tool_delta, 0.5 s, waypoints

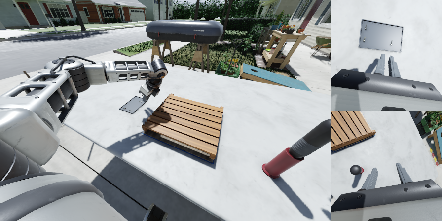R 428 106 197, 3 79 62, 66 -48 58, 52. L -110 350 517, -39 88 28, 54 -3 84, 11. Base. Head 28 40. Camera 407, 0 64 76, 100 0 0

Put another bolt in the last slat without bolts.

R500500500 L511511532502530503500 B500500500 E499500
